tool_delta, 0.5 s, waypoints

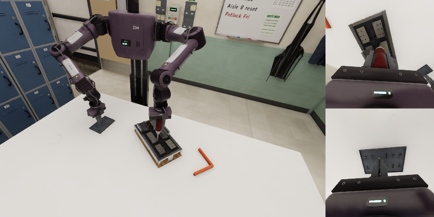R -371 712 741, 0 100 0, 42 0 91, 2. L 27 570 576, 0 100 -1, -99 0 -16, 33. Base. Camera 753, 5 61 79, 100 -9 0

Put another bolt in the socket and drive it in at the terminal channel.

R481501496505484467499 L502500488500499500490 B500500500
